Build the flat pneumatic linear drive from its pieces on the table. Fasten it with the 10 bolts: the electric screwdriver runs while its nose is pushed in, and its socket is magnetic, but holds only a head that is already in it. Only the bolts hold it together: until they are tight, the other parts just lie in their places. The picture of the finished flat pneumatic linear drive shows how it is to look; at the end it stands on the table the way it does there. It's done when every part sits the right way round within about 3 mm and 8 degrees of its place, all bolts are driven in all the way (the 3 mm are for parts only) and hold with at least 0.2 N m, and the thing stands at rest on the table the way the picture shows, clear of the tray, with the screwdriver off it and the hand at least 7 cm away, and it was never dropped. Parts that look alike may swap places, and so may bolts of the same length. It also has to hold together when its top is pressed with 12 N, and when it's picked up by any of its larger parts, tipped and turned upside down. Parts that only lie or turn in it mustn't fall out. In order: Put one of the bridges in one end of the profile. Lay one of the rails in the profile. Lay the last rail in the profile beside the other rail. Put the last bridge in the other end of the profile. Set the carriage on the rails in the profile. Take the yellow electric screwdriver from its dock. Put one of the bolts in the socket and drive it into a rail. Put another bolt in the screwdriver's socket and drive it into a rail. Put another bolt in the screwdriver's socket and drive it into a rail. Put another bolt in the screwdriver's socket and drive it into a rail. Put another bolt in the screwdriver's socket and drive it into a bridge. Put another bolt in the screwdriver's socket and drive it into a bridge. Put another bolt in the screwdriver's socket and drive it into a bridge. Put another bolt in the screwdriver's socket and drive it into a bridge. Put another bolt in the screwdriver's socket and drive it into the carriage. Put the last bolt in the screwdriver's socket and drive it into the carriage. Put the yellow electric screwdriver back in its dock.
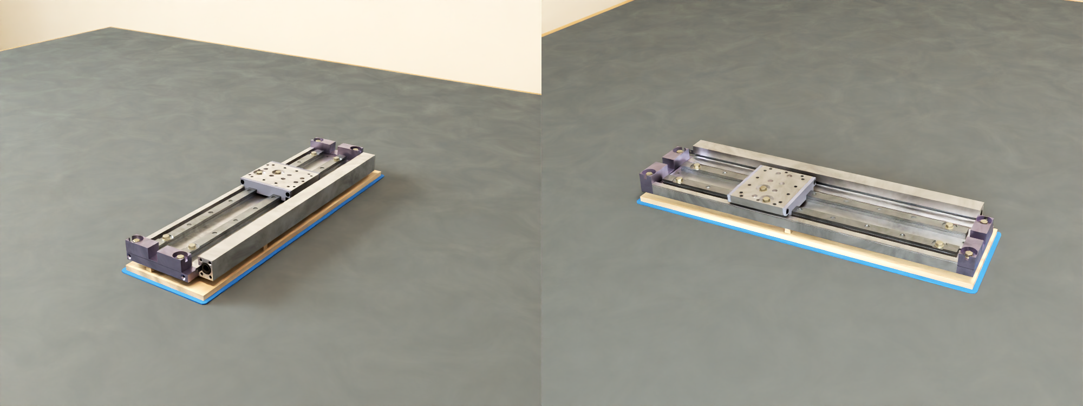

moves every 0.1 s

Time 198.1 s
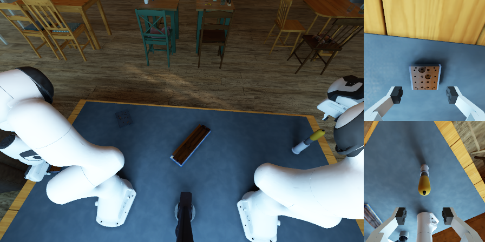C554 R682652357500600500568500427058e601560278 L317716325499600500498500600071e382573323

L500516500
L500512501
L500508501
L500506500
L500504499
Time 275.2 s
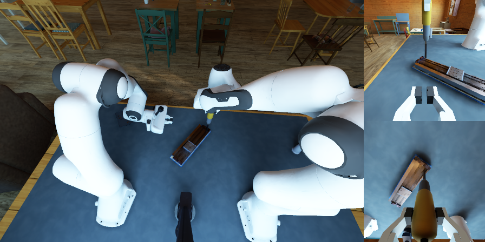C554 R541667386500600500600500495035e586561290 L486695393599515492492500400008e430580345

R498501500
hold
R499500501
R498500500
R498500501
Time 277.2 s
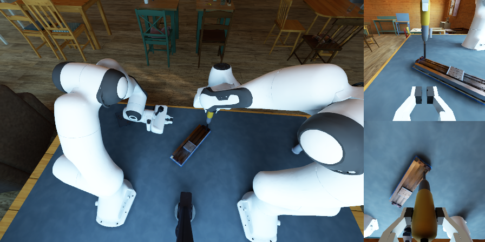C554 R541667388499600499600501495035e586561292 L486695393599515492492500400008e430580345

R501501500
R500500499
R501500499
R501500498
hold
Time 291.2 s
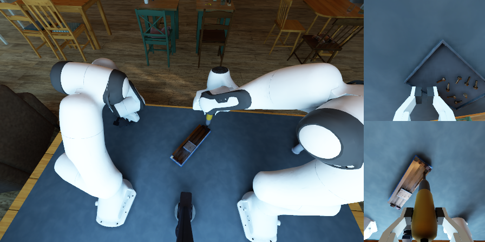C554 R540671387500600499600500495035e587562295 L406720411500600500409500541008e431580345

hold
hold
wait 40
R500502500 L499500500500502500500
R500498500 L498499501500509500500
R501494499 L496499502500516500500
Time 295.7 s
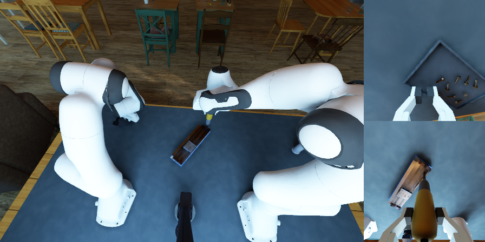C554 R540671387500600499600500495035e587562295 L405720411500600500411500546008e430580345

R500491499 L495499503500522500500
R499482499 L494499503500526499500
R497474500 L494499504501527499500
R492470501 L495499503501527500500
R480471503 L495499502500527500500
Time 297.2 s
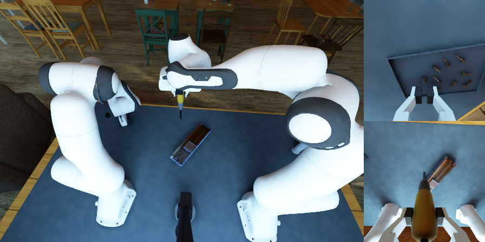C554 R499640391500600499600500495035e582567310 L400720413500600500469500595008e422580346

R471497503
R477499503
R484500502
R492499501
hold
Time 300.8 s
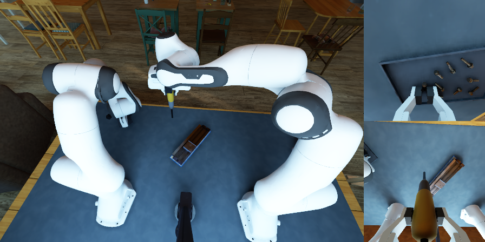C554 R486639393500600499600500495035e578572317 L400724413500600500469500595008e421582349

hold
hold
hold
hold
hold
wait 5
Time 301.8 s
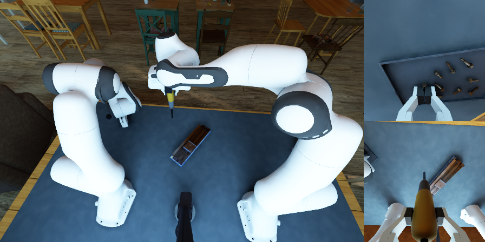C554 R486639393500600499600500495035e578572317 L400724413500600500469500595002e421582349

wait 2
L500498500
L501489500
L503479500500499499500
L507475499500496498500
L511478496499491496500
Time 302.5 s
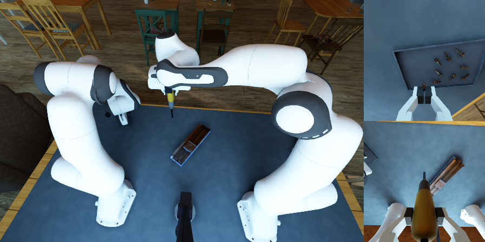C554 R486639393500600499600500495035e578572317 L402716412502600500465501594002e422577344

L516483496498483492500
L519488496496477488500
L523491494494474486500
L526493493493473485500
L526494493492473486500
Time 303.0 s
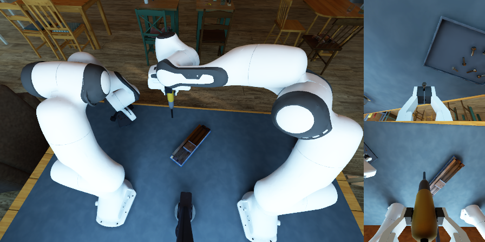C554 R486639393500600499600500495035e578572317 L414710409525597497429520568002e420573338

L525495493491474486500
L526494493490474486500
L527493492488475486500
L528493492486476486500
L527494492485476486500
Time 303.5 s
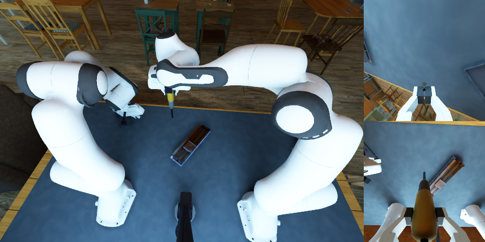C554 R486639393500600499600500495035e578572317 L429707405550586496416550521002e419571335

L527493492484477487500
L526492492483478487500
L526493493482479487500
L526495494480480487500
L526494494479481487500
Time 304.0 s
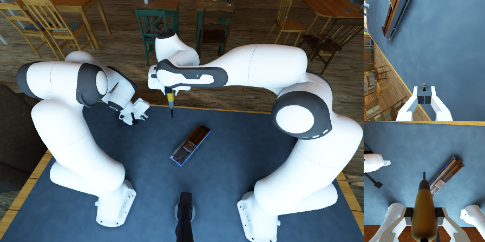C554 R486639393500600499600500495035e578572317 L443703402571570494432566469002e419571335

L526493493479482487500
L526492492478483487500
L526493493476484487500
L525493494475485487500
L525493493475486488500e504505508
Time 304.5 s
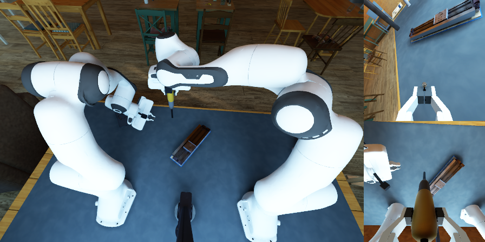C554 R486639393500600499600500495035e578572317 L458699398587548493464554424002e419573338

L525494492475488488500
L526495491474490487500
L525496491473491487500
L524495492473492488500
L524495493474494489500
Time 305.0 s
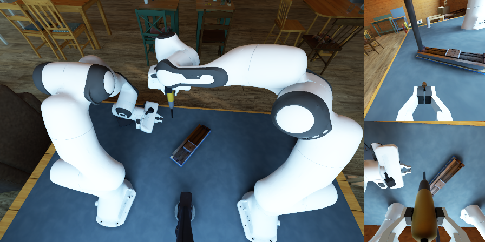C554 R486639393500600499600500495035e578572317 L471696394597523492488515402002e421576343

L526496494478496490500
L527498496488497494500
L526499497
L523500498
L518501499
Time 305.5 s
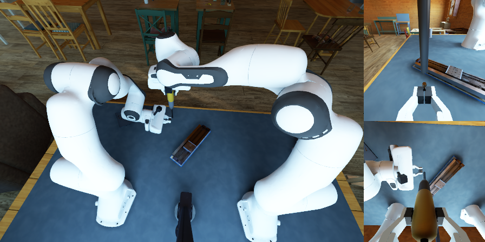C554 R486639393500600499600500495035e578572317 L485695392599515492492500400002e424579345

L510501499
hold
L500500500
hold
hold
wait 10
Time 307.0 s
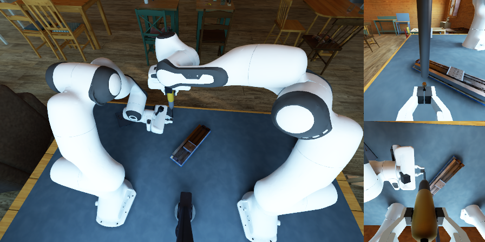C554 R486639393500600499600500495035e578572317 L486695392599515492492501400002e425579346

L500498500
L500495499
L500493499
L500493500
L501493500
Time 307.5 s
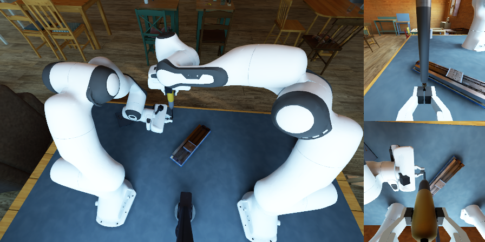C554 R486639393500600499600500495035e578572317 L486692392599515492492500400002e425578344

L501495500
hold
L500499500
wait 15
L500501500
hold
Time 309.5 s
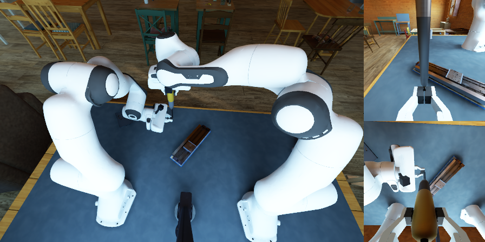C554 R486639393500600499600500495035e578572317 L487691392599515492492500400002e425577343

L500500501
L500499501
L500499500
L500500499
L501500499
hold
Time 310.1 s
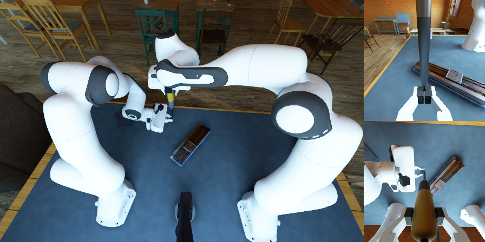C554 R486639393500600499600500495035e578572317 L487691392599515492492501400002e425577343

hold
L500499500
R500499500500498500500
R499499500501490500500
R499499500500484500500
R499499500500482500500
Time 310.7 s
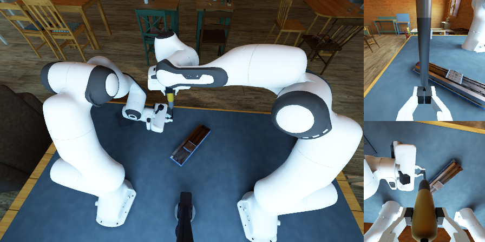C554 R486639393500600499600500508035e578572317 L487691392599515492492500400002e425577342

R500500500500481501500
R500499500500481501500
R499499500500482500500e504502505
R499499500500482500500
R500500500500482500500
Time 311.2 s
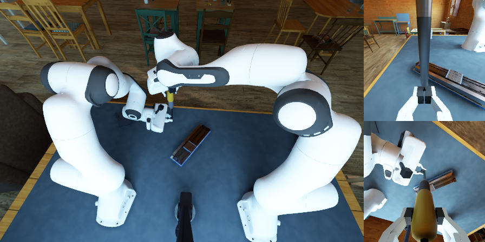C554 R485639392501600499590500543035e579573319 L487691392599515492492500400002e425577342

R500500500500481501500
R500500500500481500500
R499500500500482500500
R499500500500482500500
R500500501500482500500
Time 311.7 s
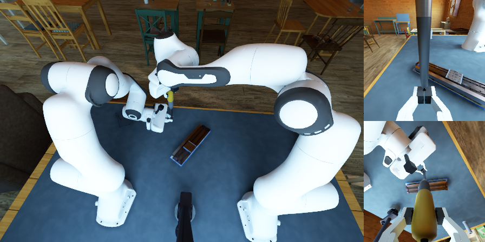C554 R485639392500600499569500572035e580573320 L487691392599515492492500400002e425577342

R500500501500481500500
R500500500500481500500
R500500500500485500500 L499499500
R500500500500495500500
R500500500501503500500 L499498500
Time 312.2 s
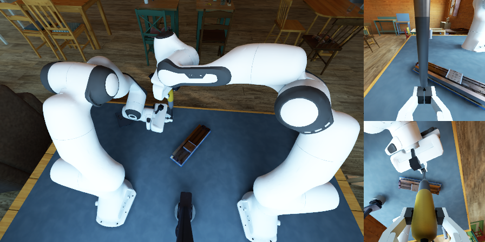C554 R485639393500600499547501588035e581574321 L487691392599515492492500400002e425577342

hold
hold
R501501500500500500500
hold
R500501500
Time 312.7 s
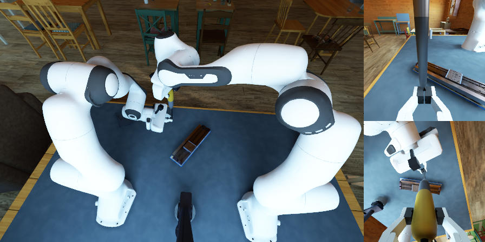C554 R485639393500600499550501587035e581573321 L486691392599515492492500400002e425576342

L500499500
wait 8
L500500500
L500501500
L500504500
L500506500
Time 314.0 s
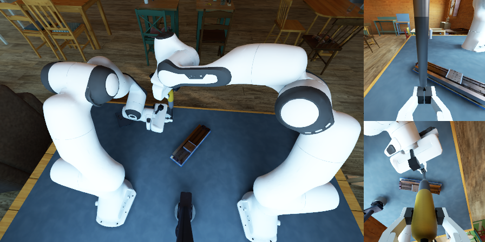C554 R485639393500600500550500587035e581573321 L487691392599515492492501400002e425577343

L499508500
L500509500
L500508499
L501504499
hold
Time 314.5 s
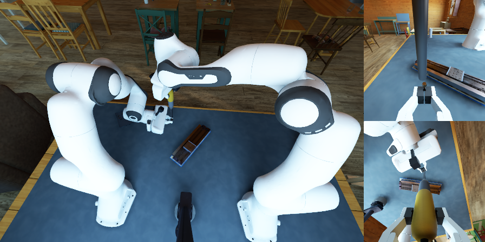C554 R485639393500600500550500587035e581573321 L487695392599515492492501400002e425579346

hold
hold
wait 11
L499497501
L498494502
L499492503
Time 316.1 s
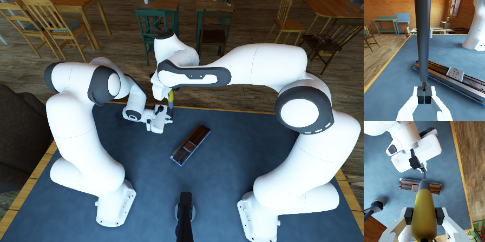C554 R485639393500600500550500587035e581573321 L486694392599515492492500400002e425578345

L500493502
L500494500
L499496500
hold
L500499500
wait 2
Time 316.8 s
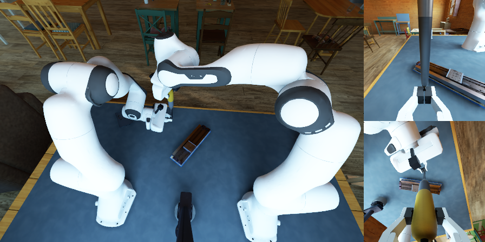C554 R485639393500600500550500587035e581573321 L486691393599515492492500400002e424577343

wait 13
L500499500
hold
hold
L499499500
L499499499
hold
L501499499
hold
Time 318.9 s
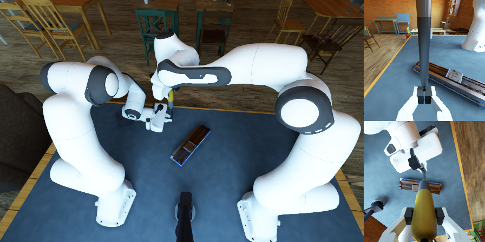C554 R485639393500600499550500587035e581573321 L486691392599515492492500400002e424577342

L501498500
hold
R500501500500503500500
R500501500500509500500
R500501500500513500500
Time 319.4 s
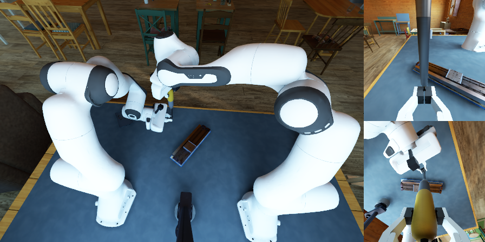C554 R485639393501600499557500582035e580573321 L486691392599515492492501400002e424577342

R501501500500514500500
R501500500500513500500
R500500500500513500500
R499500500500513500500
R500501500500514500500
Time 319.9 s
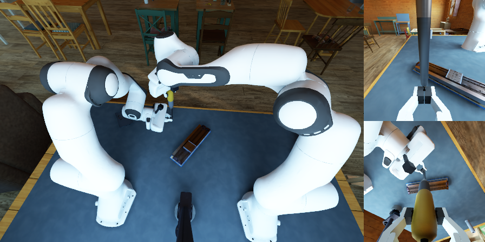C554 R485638393500600499575500567035e580573320 L486691392599515492492501400001e424576342

R500501500500514500500
R500501500500514500500
R500500500500513500500
R500500500500513500500
R499500500500513500500
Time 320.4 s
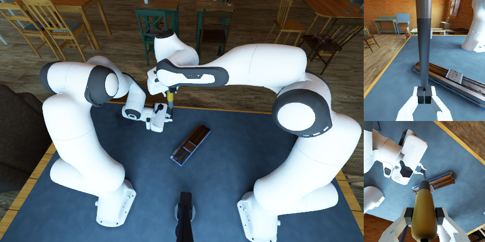C554 R485639393500600499591500542035e579573319 L486691392599515492492501400002e424577342

R500500500500514500500
R500500500500514500500
R500500499500513500500
R500500499500513500500
R500501500500513500500
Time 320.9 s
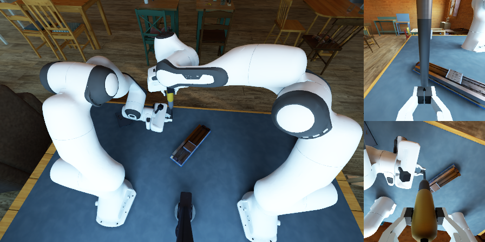C554 R485639393500600500598500517035e578572317 L486691392599515492492501400002e424576342

R500500500500513500500
R500500500500514500500
R500499500500514500500 L499500500
R500499500500513500500
R500499499500509500500
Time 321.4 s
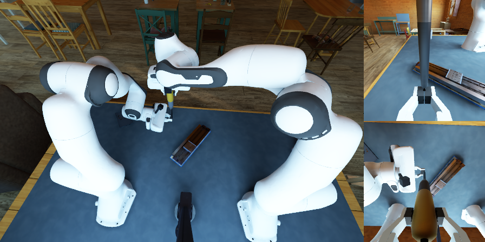C554 R485639393500600500600500492035e578572317 L486691392599515492492501400001e424576342

R500499499500500500500e502501503 L500499500
R500499500499496500500
R501499501499497500500 L500499501
hold
R500499499
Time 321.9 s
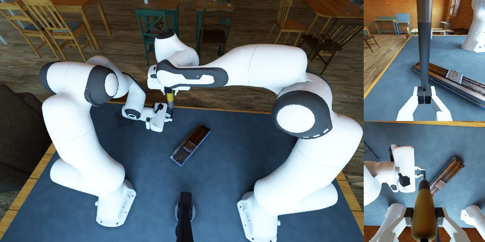C554 R485639393500600500600500495035e578572317 L486690393599515492492501400001e424576342

hold
hold
hold
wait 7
L500501500500500500514
L500501500500500500508
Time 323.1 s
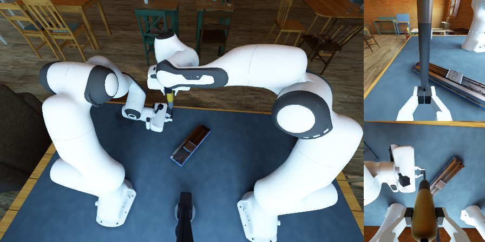C554 R485639393500600500600500495035e578572317 L486690393599515492492501400001e424576342

R500499500
hold
hold
L500504500
L500509501
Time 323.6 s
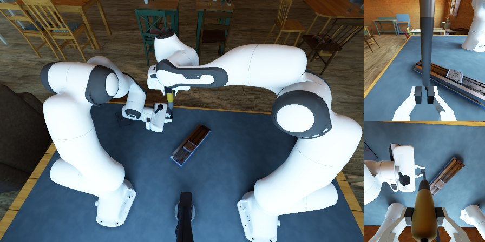C554 R485639393500600499600500495035e578572318 L486692393599515492492501400009e424577343

L499512501
L499510501
L500506500
hold
hold
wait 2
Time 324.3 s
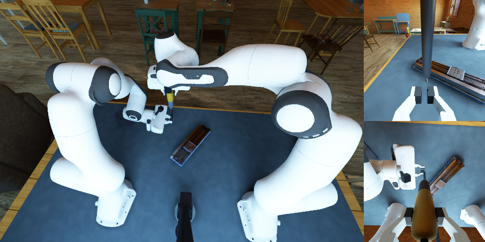C554 R485639393500600499600500495035e578572318 L486695393599515492492501400009e425579346

hold
hold
hold
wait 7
R501499500
R509499498
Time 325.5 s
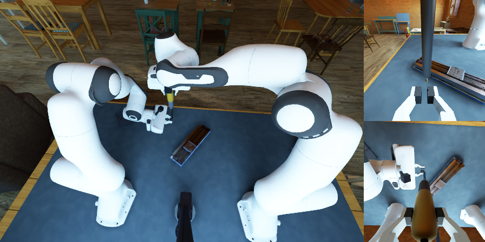C554 R486639393500600499600500495035e578572317 L486695393599515492492501400009e425579346

R518498494
R520502481
R516509466
R512514456
R511516453
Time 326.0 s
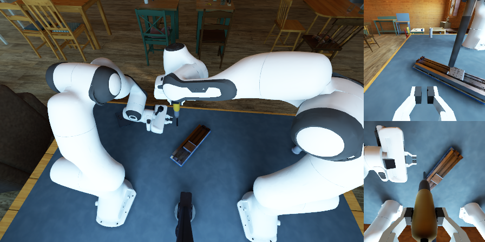C554 R494643380499600500600501495035e581564301 L486695393599515492492501400009e425580346

R511516451
R511516450
R510516451
R509517453
R509517456
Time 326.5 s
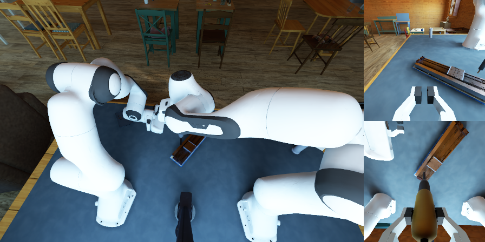C554 R500653351499600500600501495035e581561275 L486695393599515492492501400009e425579346

R508516459
R506518470
R502520481
R500519490
R499516496500500500500
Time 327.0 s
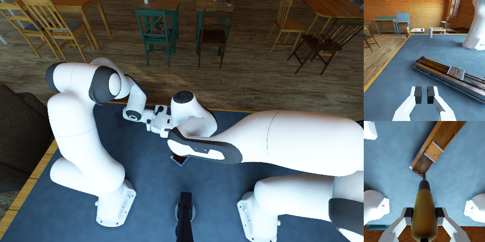C554 R502664339500600500600500495035e582562266 L486695393599515492492501400009e425579346

R500509500
hold
hold
R500499500
hold
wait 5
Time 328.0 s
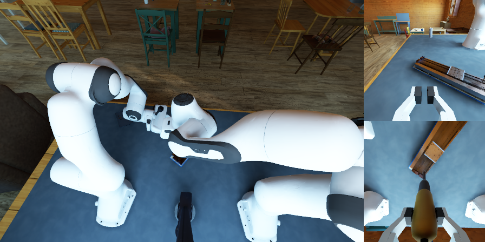C554 R502665339500600500600500495035e581561267 L486695393599515492492501400009e425579346

hold
hold
hold
hold
hold
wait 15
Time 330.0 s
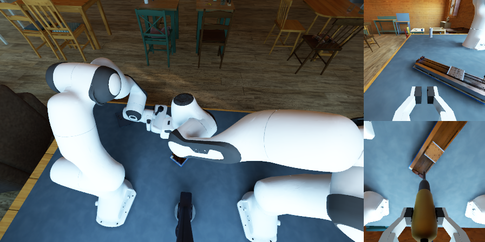C554 R502665339500600500600500495035e581561267 L486695393599515492492501400009e425579346

hold
hold
hold
hold
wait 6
R500500499
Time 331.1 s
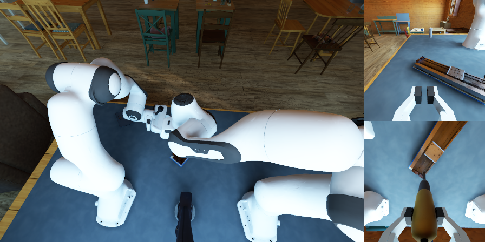C554 R502665339500600500600500495035e581561267 L486695393599515492492501400009e425579346

R499501498
R499502498
R500502499
R500502500
hold
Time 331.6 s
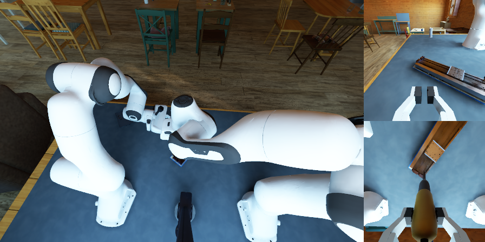C554 R502667339500600500600500495035e581561268 L486695393599515492492501400009e425579346

R499501501
hold
hold
R500500499
hold
